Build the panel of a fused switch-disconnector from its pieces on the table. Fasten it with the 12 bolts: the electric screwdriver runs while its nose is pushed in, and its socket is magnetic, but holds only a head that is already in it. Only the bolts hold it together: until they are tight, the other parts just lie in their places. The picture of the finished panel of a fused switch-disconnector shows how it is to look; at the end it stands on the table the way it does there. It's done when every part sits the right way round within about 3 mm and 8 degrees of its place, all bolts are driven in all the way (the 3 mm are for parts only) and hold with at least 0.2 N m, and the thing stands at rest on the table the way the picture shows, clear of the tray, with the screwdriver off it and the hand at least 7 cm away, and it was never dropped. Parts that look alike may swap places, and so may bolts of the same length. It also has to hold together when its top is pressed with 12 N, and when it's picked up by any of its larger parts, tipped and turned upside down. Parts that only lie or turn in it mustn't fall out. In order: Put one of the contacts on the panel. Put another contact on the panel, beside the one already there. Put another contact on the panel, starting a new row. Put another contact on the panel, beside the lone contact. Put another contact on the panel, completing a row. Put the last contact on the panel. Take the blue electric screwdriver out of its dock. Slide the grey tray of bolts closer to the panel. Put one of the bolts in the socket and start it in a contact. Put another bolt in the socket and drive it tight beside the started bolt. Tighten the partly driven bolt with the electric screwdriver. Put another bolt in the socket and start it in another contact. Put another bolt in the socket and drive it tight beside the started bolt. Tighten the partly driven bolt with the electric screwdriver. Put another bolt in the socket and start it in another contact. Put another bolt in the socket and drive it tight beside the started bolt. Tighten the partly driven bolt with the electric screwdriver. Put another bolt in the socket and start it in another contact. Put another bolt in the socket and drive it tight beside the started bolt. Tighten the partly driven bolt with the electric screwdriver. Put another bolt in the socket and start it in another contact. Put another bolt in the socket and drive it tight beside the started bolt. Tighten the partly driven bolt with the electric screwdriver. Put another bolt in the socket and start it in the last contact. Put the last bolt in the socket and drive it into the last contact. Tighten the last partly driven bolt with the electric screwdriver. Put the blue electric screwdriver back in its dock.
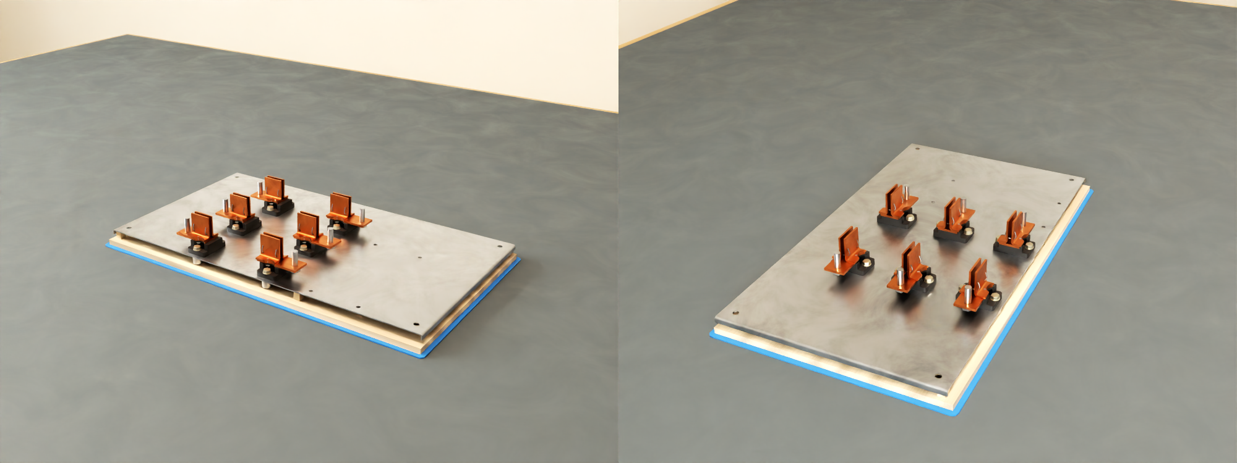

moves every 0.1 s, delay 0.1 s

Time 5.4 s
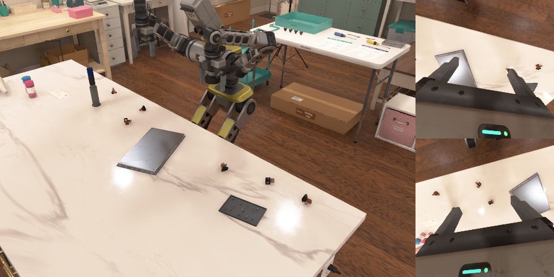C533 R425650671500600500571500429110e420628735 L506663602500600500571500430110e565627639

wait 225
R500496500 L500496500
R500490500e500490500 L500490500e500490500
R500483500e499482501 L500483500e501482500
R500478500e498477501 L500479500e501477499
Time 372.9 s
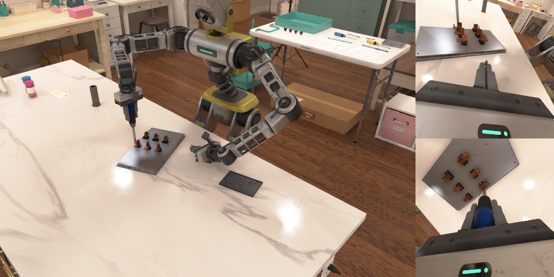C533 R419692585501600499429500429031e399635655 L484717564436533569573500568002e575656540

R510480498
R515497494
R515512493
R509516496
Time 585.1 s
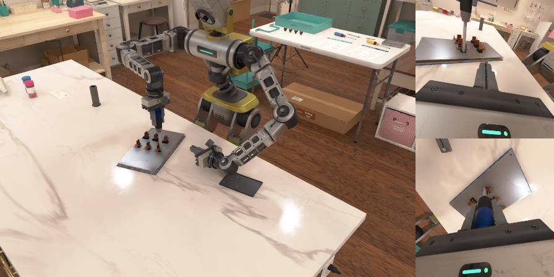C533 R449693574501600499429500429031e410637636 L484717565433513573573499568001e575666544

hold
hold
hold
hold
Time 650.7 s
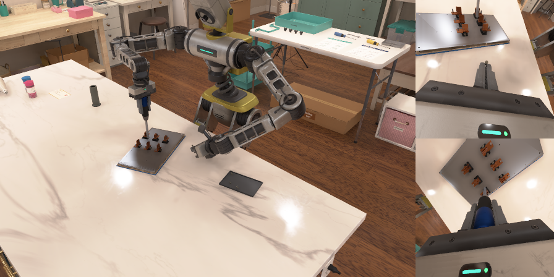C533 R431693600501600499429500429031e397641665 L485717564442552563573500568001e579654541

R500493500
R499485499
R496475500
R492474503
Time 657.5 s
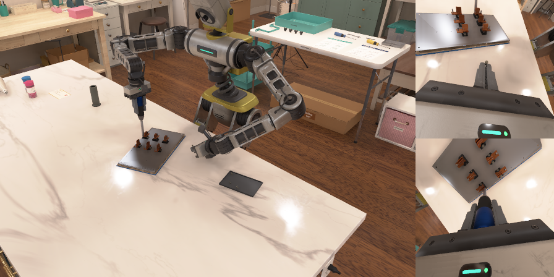C533 R425693603501600498429500429031e396641670 L485717564442552563573500568001e579654541

R501501501
R500500501
R500499500
hold
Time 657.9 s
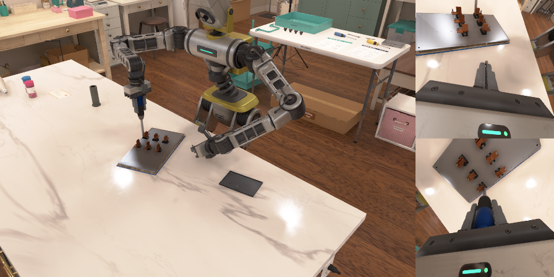C533 R425693603501600498429499429031e396641670 L485718564442552563573500568001e579654541

hold
hold
hold
hold
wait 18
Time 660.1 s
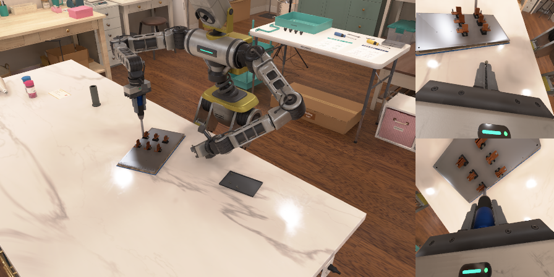C533 R425693603501600498429500429031e396641670 L485718564442552563573500568001e579654541

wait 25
R501497501
R501493501
R501483500500499500500
R503473499501498500500
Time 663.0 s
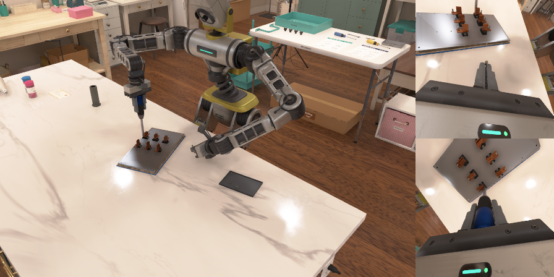C533 R425691603501600498429499429031e396641670 L485718564442552563573500568001e579654541

R513474491500489500500
R526479481500477500500
R535485474500468500500e510490460
R538490470500465500500
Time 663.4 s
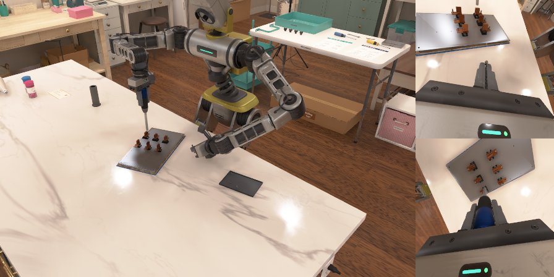C533 R433681598501600499448500415031e397636663 L485718564442552563573500568001e579654541

R540493470500464500500
R541493470500463500500
R541493470499463500500
R541493470499464500500
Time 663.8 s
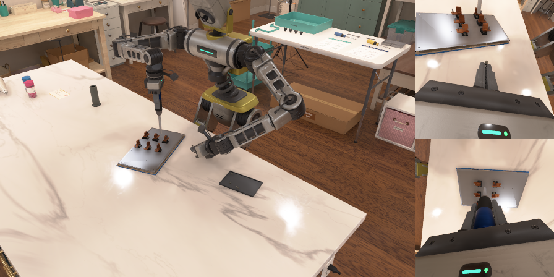C533 R451678585501600501500501400031e405634644 L485718564442552563573500568001e579654541

R541493470500464500500
R541493471500463500500
R539493470499463499500
R536493469499464499500
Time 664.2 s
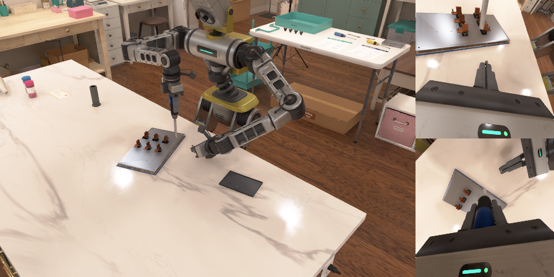C533 R469675573501600501552501415031e419631627 L485718564442552563573500568001e579654541

R531497473500468500500
R526502479500474500500
R516507487499484500500
R507509495499493500500
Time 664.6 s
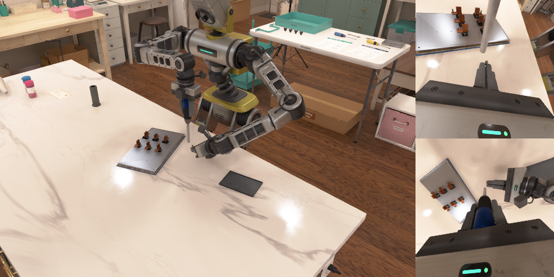C533 R482675562501600502583500444031e434630617 L485718564442552563573500568001e579654541

R501507500
hold
hold
hold
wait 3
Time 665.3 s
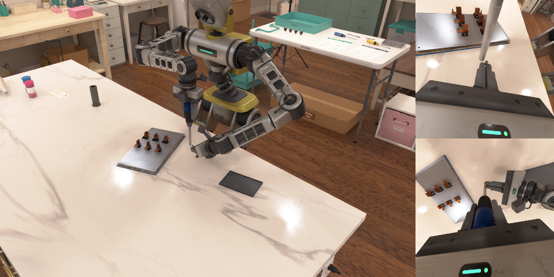C533 R482678562501600501585500447031e435631616 L485718564442552563573500568001e579654541

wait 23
R501499501 L500500500501500501500
R502499504 L500500500503500503500
R502500505 L500500501505500504500
R502501504 L499499501505500505500
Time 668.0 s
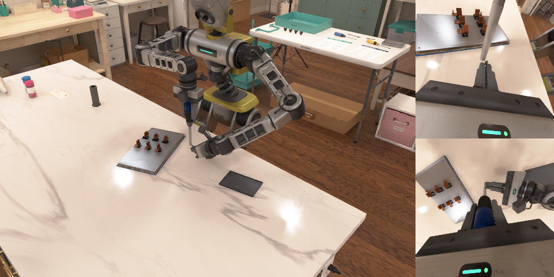C533 R483678562501600501585500447031e435631616 L485718563441550564573500568001e579655541

R503502503 L499499501504500504500
R502502503 L500500501
R501501502
R500501501
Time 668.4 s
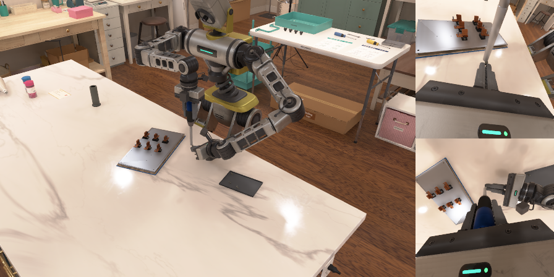C533 R484679564501600501585500447031e435632616 L485718564439543566573500568001e579657542

R501501500
R502502499
hold
R502501498
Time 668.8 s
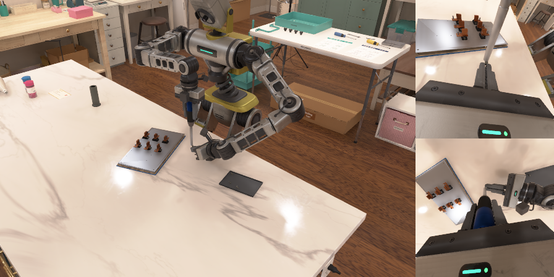C533 R484679564501600501585500447031e435632616 L485718564439544566573500568001e579657542

R502501498 L500498500499500500500
L501498499497500497500
R500501500500510500500 L502499499495500494500
R499501501500531500500 L501499499494500494500
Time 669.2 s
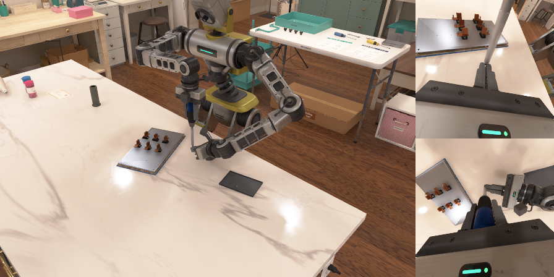C533 R485679563501600502585500447031e436632616 L485718564440547565573500568001e579656542

R499501501500548500500 L501500499494500496500
R499500501500554500500 L501499499497500498500
R499500501500554500500
R499500501500554500500 L500499500
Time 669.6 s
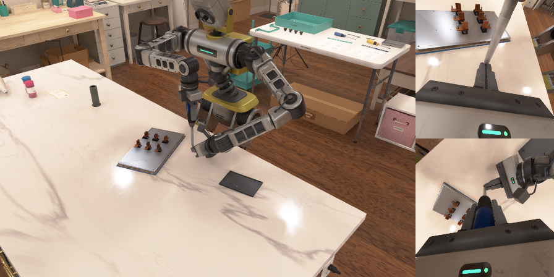C533 R484679564502600501540500408031e435632616 L485718563443556561573500568001e579653541

R500501501500554501500
R500501501500554501500
R499500500500554500500
R499499500500554500500
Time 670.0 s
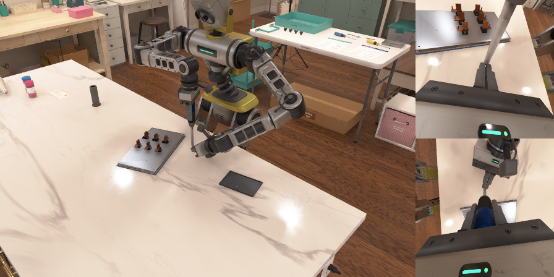C533 R484680564502600499462500407031e434632617 L485718563443555561573500568001e579653541

R500500500500542500500
R501500500500517501500
R501500499500497501500
R500500499500489500500
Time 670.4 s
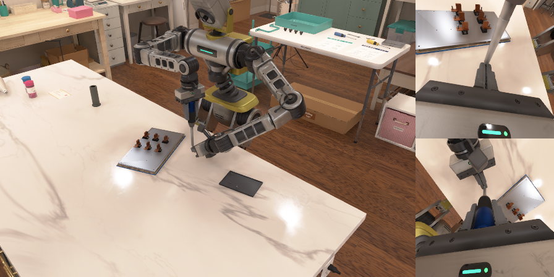C533 R484680564501600499419500442031e434631617 L485718563443555561573500568001e579653541

R500500500499489500500
R500500500499492500500
R501500500500495500500
hold
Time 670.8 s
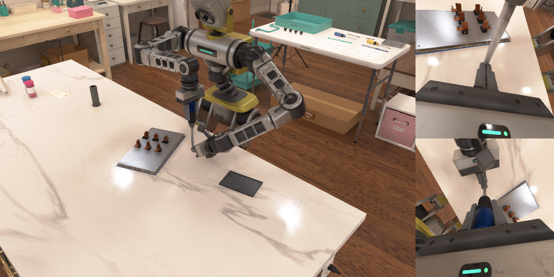C533 R484680564502600499428500431031e434631617 L485718563443555561573500568001e579653541

hold
hold
hold
hold
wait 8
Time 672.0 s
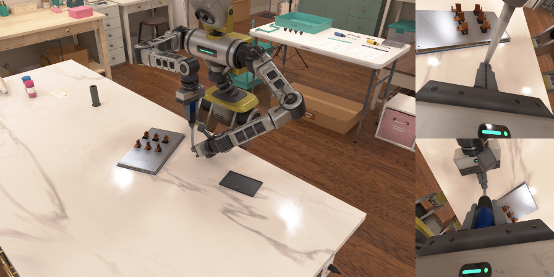C533 R485680564501600499429500429031e434631616 L485718563443555561573500568001e579653541

hold
hold
hold
hold
hold
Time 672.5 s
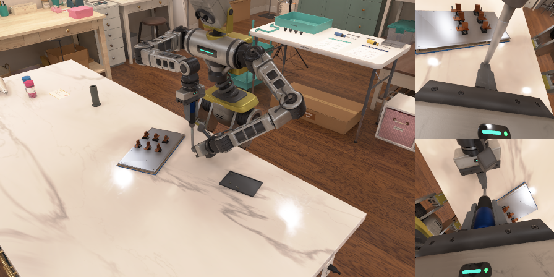C533 R485680564501600499429500429031e434631616 L485718563443555561573500568000e579653541

hold
hold
hold
hold
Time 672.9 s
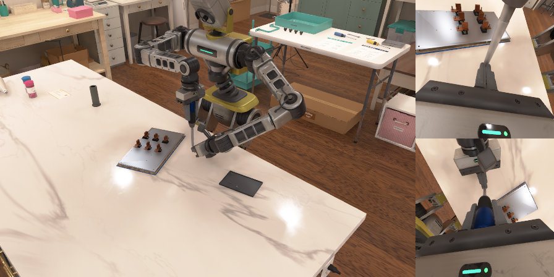C533 R485680564501600499429500429031e434631616 L485718563443555561573500568000e579653541

R500500500499500500500
hold
hold
R500499500
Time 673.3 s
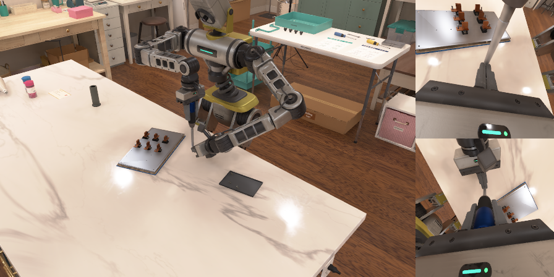C533 R485680564501600499429500429031e434631617 L485718563443555561573500568000e579653541

hold
hold
hold
hold
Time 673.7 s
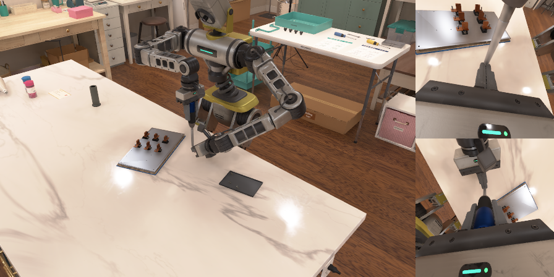C533 R485680564501600499429500429031e434631617 L485718563443555561573500568000e579653541

hold
hold
hold
hold
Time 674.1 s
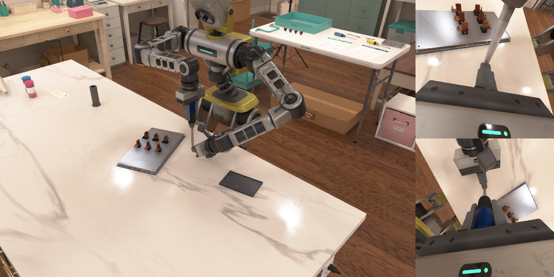C533 R484680564502600499429500429031e434631617 L485718563443555561573500568000e579653541

hold
hold
hold
hold
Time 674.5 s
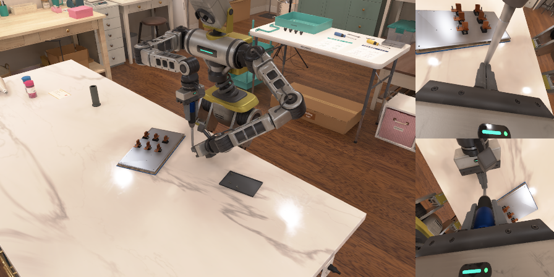C533 R485680564501600499429500429031e434631617 L485718563443555561573500568000e579653541

hold
hold
hold
hold
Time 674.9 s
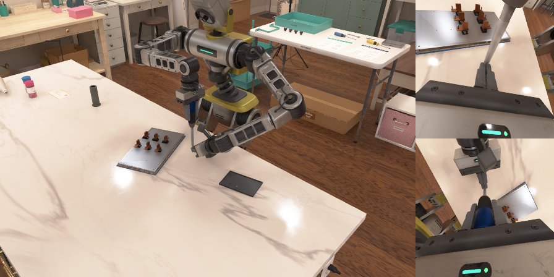C533 R485680564501600499429500429031e434631617 L485718563443555561573500568000e579653541

hold
hold
hold
L500500500500500500514
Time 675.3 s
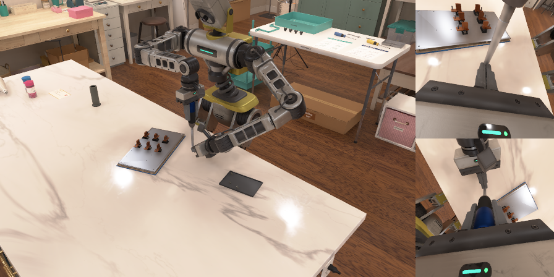C533 R485680564502600499429500429031e434631617 L485718563443555561573500568000e579653541

L500500500500500500511
hold
hold
hold
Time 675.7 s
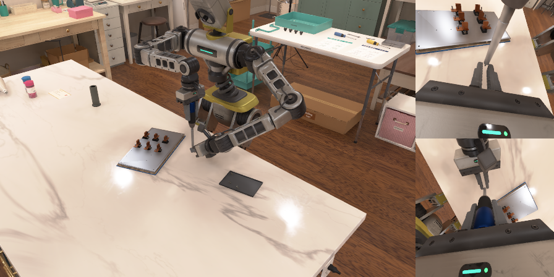C533 R485680564502600498429500429031e434631617 L485718563443555561573500568011e579653541

hold
hold
hold
hold
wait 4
